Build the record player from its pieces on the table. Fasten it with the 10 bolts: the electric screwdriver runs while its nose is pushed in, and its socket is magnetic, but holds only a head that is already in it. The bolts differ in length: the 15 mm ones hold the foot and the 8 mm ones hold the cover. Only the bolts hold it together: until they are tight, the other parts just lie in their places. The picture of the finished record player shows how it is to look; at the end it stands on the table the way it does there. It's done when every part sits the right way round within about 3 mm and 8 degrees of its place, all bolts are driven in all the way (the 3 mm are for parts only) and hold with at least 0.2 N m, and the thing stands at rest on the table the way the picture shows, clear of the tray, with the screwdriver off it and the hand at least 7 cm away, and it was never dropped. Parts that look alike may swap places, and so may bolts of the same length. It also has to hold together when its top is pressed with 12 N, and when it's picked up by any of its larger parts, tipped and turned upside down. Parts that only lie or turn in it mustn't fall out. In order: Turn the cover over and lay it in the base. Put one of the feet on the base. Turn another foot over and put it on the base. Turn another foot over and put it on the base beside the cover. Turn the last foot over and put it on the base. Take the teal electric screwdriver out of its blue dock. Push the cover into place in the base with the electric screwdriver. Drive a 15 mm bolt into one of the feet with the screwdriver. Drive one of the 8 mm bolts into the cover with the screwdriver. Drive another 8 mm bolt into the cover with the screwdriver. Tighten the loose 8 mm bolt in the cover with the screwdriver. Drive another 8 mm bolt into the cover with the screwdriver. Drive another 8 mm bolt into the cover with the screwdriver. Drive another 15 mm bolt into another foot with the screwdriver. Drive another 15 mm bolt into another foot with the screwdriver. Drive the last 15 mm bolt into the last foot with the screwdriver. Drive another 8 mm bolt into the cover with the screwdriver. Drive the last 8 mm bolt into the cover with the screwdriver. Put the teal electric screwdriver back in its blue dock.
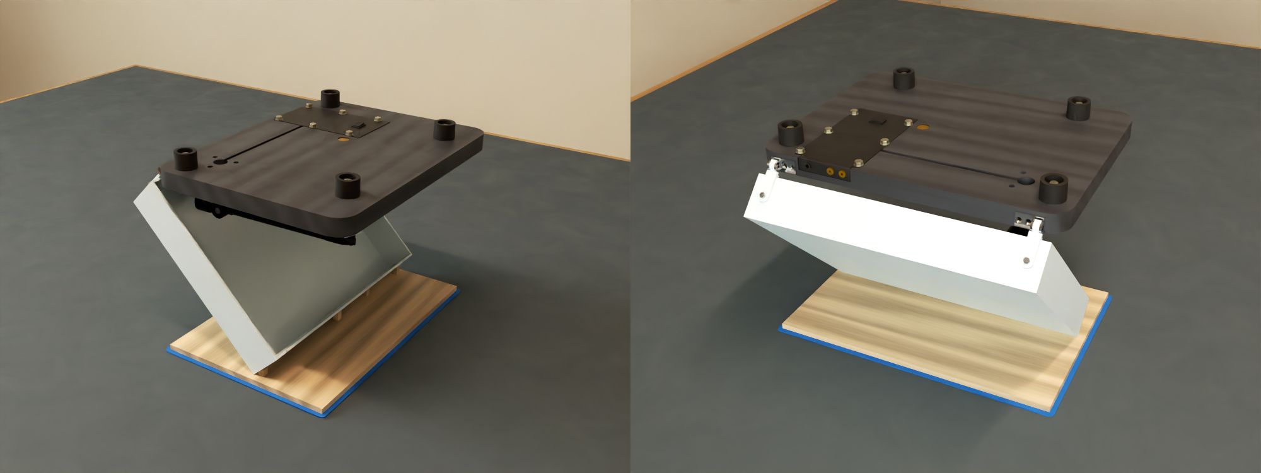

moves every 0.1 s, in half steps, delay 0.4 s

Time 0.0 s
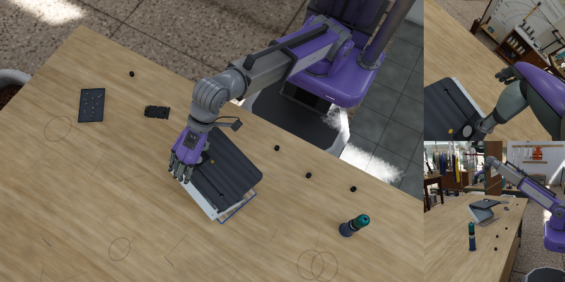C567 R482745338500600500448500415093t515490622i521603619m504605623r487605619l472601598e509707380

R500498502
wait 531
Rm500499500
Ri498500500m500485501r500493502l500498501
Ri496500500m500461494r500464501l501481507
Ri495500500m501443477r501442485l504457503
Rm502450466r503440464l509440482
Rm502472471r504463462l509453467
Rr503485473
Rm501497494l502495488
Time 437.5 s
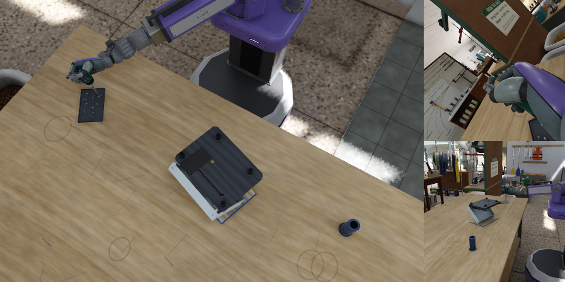C567 R374778422476498403403500524000t538565601i519532574m505529574r492525571l478529572e435777475

hold
hold
Rt497502499
hold
hold
hold
hold
Rm500500496
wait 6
Rt497502500
hold
hold
R502504500
R504510499500500502500
R504512499
R502510500
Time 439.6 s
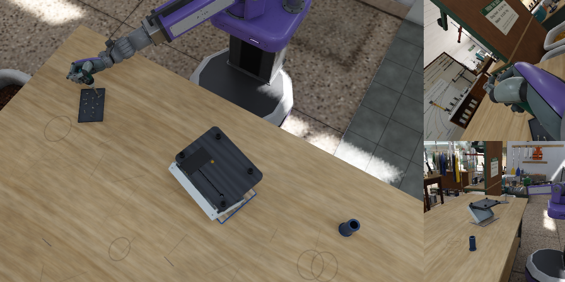C567 R374778422476498403403501523000t538565602i519532574m505529574r492525571l478529572e435777475

R502506500502500500500
R500504500
R501500504
R500498508m500501496
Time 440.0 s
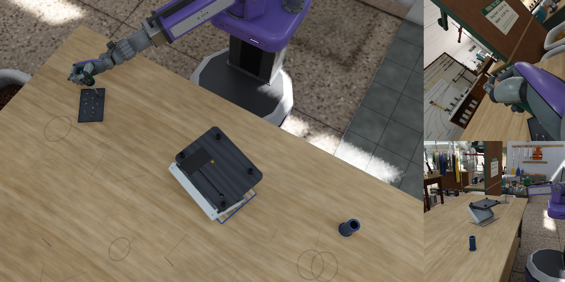C567 R374780422476497403403500524000t538565602i519532574m505529574r492525571l478529572e435779475

R500498515t496502499
R499500519502498500500r500502481
R501500518502496500500
R500498515
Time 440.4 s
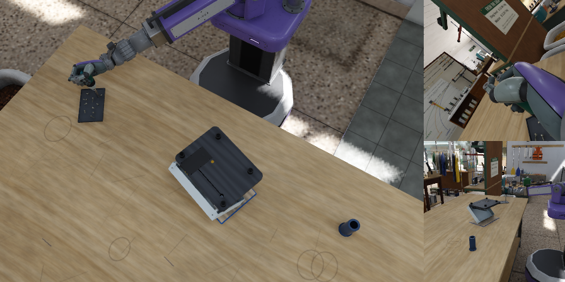C567 R374781422476498403403500524000t538565602i519532574m505529574r492525571l478529572e435779475

R501498510500498500500
R504498509
R509498510m500500495
R509498510
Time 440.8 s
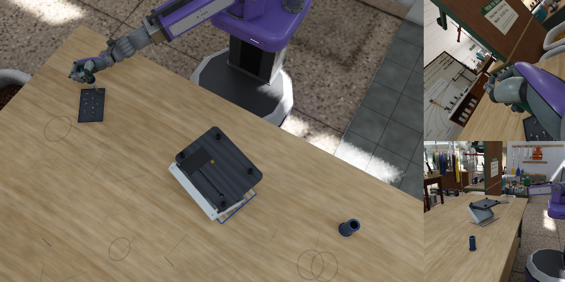C567 R374781426478498402402500522000t537565601i519532574m505529574r492525571l478529572e435779478

R508498508
R508498508
R506498507
R503496505m500499496
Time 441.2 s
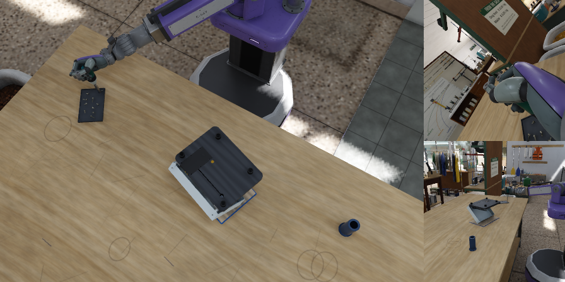C567 R375781428478498402402500522000t537565601i519532574m505529574r492525571l478529572e435779480

R502494501
R502490500
R500490498t497502500
R497492497
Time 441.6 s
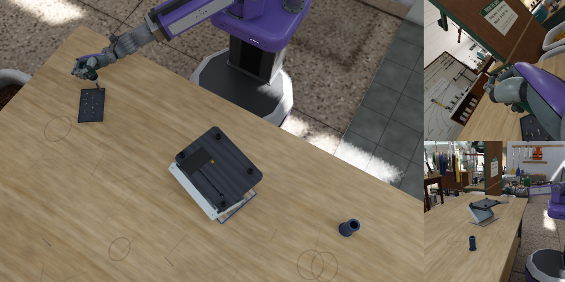C567 R376781429478498402402500522000t537565601i519532574m505529574r492525571l478529572e437779481

R492496492505498495500t496502500
R483498484509496487500
R475502475516492481500t497502499
R470510471519490477500
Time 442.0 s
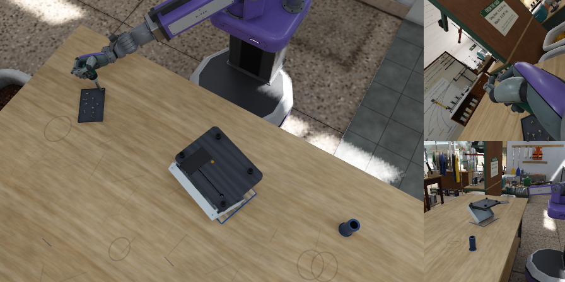C567 R376780429478498402402500522000t537565602i519532574m505529574r492525571l478529572e437778481

R465516470522488472500l503499475
R465520468523488469500
R467524467523488469500t497502499
R469528469523490469500
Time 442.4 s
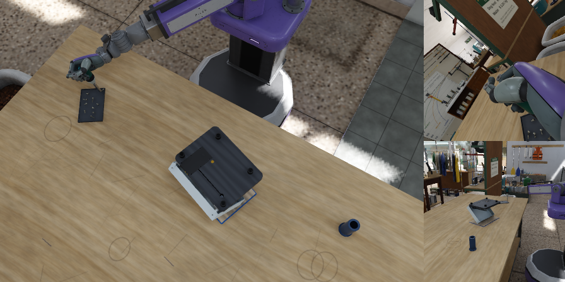C567 R373781425483506402402508518000t537565602i519532574m505529574r492525571l478529572e433775479

R471534468525490469500l504499475
R474534472526488471500
R478536471526488471500
R480536470525488469500
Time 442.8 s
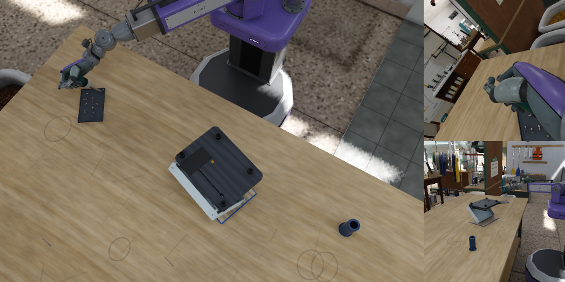C567 R366786418494522403404526512000t537565602i519532574m505529574r492525571l478529572e421768475

R484538471523488469500m501500496
R485540475523488469500l505499475
R490542476524488471500
R492542477524488471500
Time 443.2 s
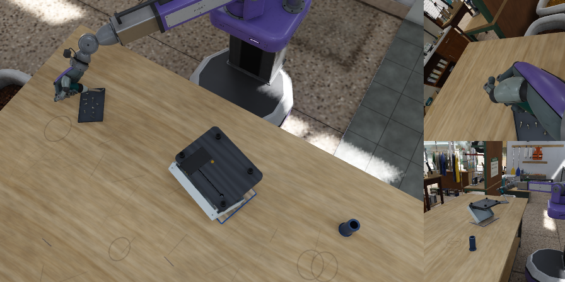C567 R361794412507537407410543510000t537565601i519532574m505529574r492525571l478529572e409765468

R494544477523488469500m500500496
R495546479523488469500
R497542480522488474500l504499475
R500536484519488477500
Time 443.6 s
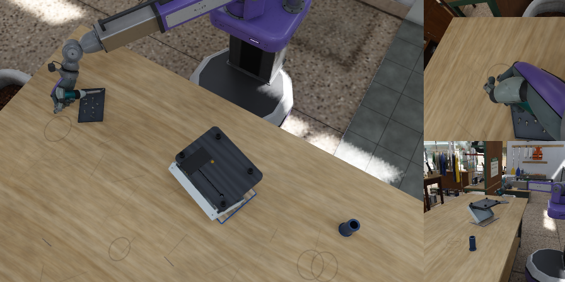C567 R359803406523546415420560511000t537565601i519532574m506529574r492525571l478529572e396764460

R503524489514492484500
R503514497508496492500
R502504501505498497500
hold
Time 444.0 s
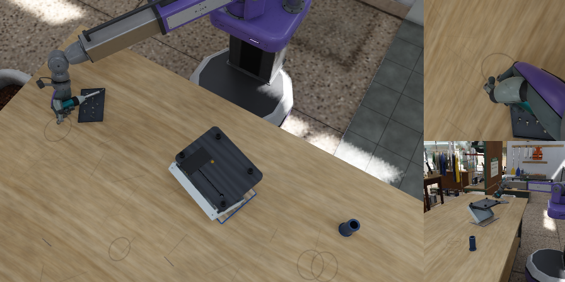C567 R359813402540551424433573514000t537565601i519532574m506529574r492525571l478529572e384766451

hold
hold
Rm499500497
hold
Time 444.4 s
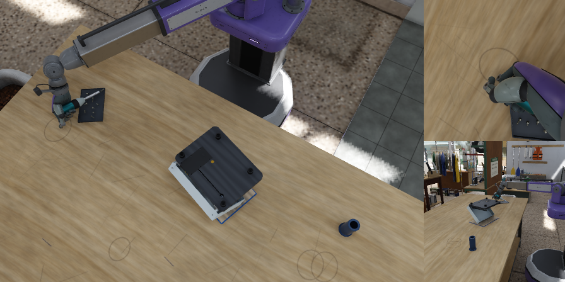C567 R359816402545552428437576516000t537565601i519532574m506529574r492525571l478529572e379768447

hold
hold
hold
hold
Rm501500497
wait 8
Rt498502499r501503482l503499475
Rm500500497
hold
Rt496502499l504499475
R506496500500496498500
R514494498494490493500
R520494497491486490500r500502482
R520494499489486488500m499500497
R517496502492490492500
R511498503497494495500t498502500
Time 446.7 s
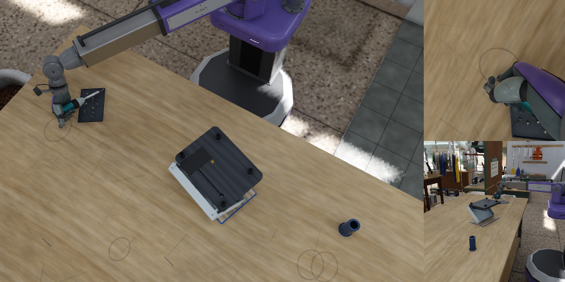C567 R360816401546552428437576515000t537566601i519532574m506529574r492525571l478529572e379768447

R505498505
R503500505
R506498507m500500497
Rr500502482
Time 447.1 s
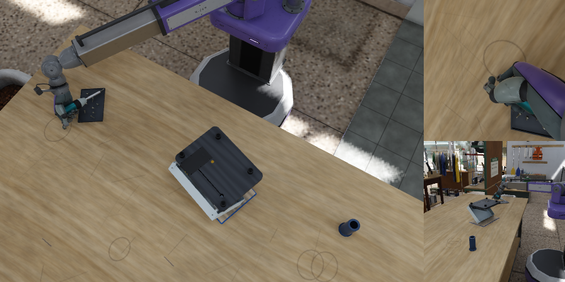C567 R363816401555543428441581504000t537566601i519532574m505529574r492525571l478529572e377770449

R503498505505500503500m501500497
R501500504506504507500
R501500504506506509500l505499475
R500500502508506508500
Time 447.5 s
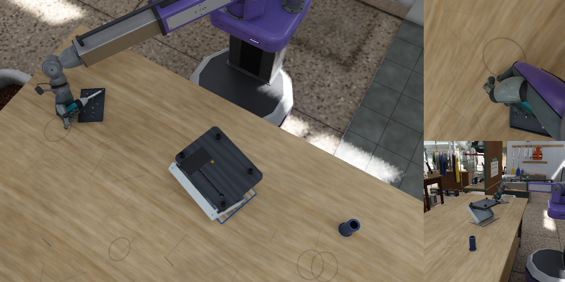C567 R364816402556542429442582503000t538565602i519532574m505529574r492525570l478529572e377771450

R499502502508504508500
R499502502507506511500
R497502503510508514500
R495502505515512519500l504499475
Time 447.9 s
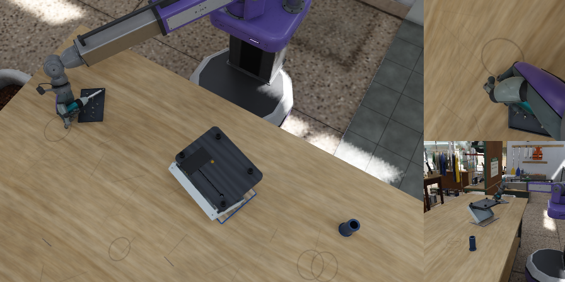C567 R364817402554546429440579506000t538565602i519532574m506529574r492525570l478529572e379770449

R497500503509506510500r499502482
R504494501495498495500t497501499
R510490499485492481500
R512486499481488476500
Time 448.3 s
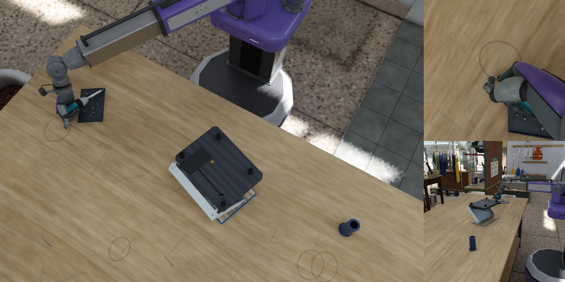C567 R363818402548554431435575512000t538566601i519532574m506529574r492525570l478529572e382769448

R507492502491494488500
R499498504504504507500m499500497
R493502506516512521500r500503482
R491504506519514526500t497502500
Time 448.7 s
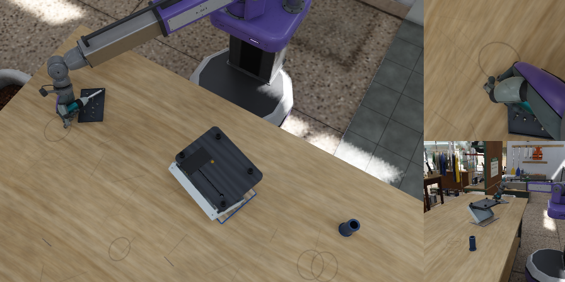C567 R364817402549552430436576512000t538565601i519532574m506529574r491525570l478529572e382769448

R497500505510508514500
R504492501497498495500
R508486500484490479500l503499475
R510484499481488474500m501500498r500503482
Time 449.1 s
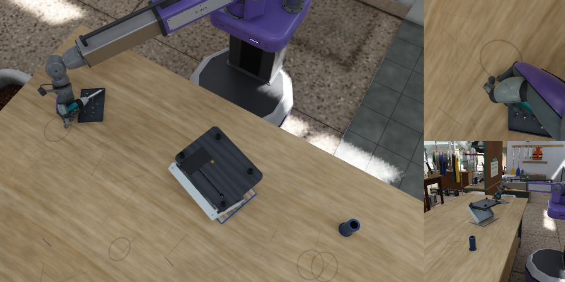C567 R364817402549552430436576511000t538565601i519532574m505529574r491525570l478529572e382769448

R512484499479488474500t496502500
R512482499481488476500
R505488503491494488500
R497496505506504507500l504499475
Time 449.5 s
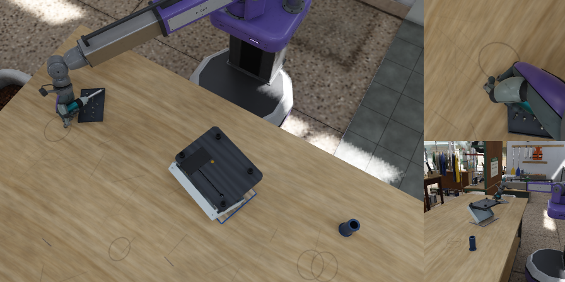C567 R364817402549552430436576511000t538565601i519532574m505529574r492525570l478529572e382769448

R493504506518512520500r501503482
R493506504523514525500t497502499
R491508504523514527500
R493506504523514525500
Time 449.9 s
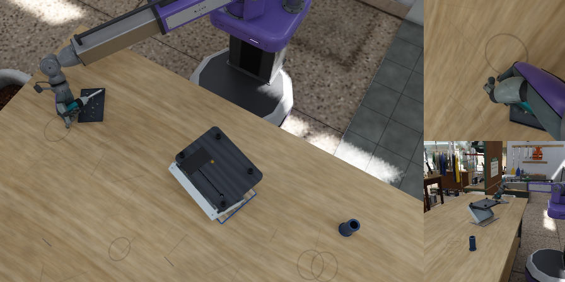C567 R366814402561536429447585497000t537565602i519532574m506529574r492525570l478529572e375771451

R496502501511508512500t497502499
R503496497498498492500
R510494498486492479500m500500497
R510490499483488475500t497502499r500502482
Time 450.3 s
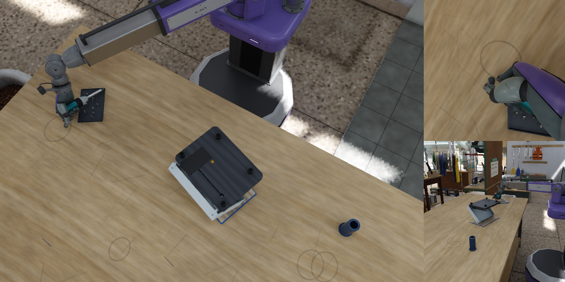C567 R364816403549552430435575511000t537565602i519532574m506529574r492525570l478529572e382768448

R505494503493494489500
R499500504508504506500l504500475
R499500502512508514500
R498496500m499500498
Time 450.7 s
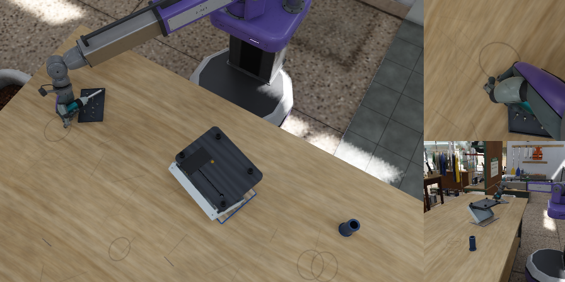C567 R364817402549552430436576511000t537565602i519532574m506529574r492525570l478529572e381769448

R496492499r499502482
R495490495502502501500
R491486490
R489484488
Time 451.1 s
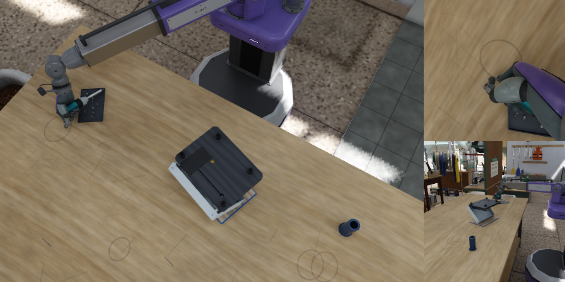C567 R364817402551551430437577510000t537565601i519532574m506529574r492525570l478529572e381769448

R489484488m500500498
R494488493m501500498r500503482
R497492497
R500494500l504499475
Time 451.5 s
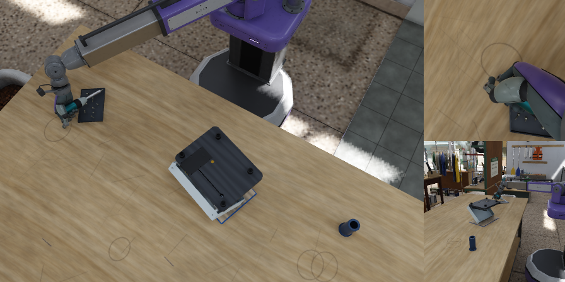C567 R362816401549552430436576512000t537565601i519532574m505529574r491525570l478529572e381768447

hold
hold
hold
Rr500503482l504499474
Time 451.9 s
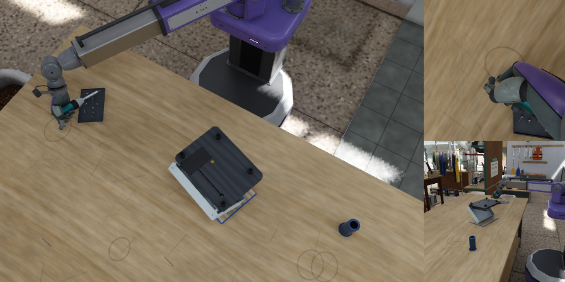C567 R361814399549552430436576512000t537565601i519532574m506529574r492525570l478529572e379766445

Rl504499475
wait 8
Rt498502499r501503481
Rm499500498
hold
Rl503499475
hold
hold
Rm500500498r500503482
hold
Rm501499498
hold
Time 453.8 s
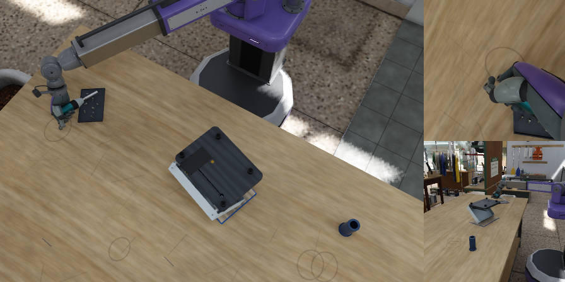C567 R361814399549552430436576512000t537565601i519532574m505529574r492525570l478529572e379766445

Rl504499475
Rt497502500r499502481
Rm500500498
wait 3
Rl504500475
Rr500503482
hold
Rl504499474
Rl504499475
Rt497502499
Rm500501498
hold
hold
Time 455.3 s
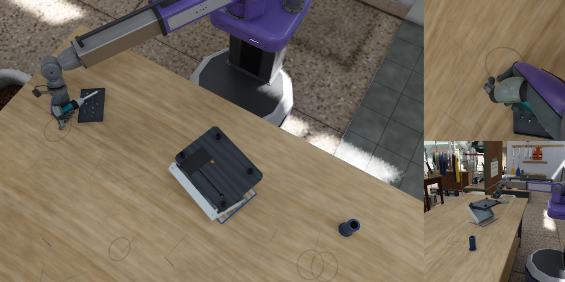C567 R361814399549552430436576512000t537565602i519532574m506529574r492525570l478529572e379766445

Rr500503481
hold
hold
hold
Rm500500498
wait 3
Rm500499497
hold
R502492501
R504488499t496502499
R513482493500498502500m500500498
R521476486499496502500
R534466479495494505500
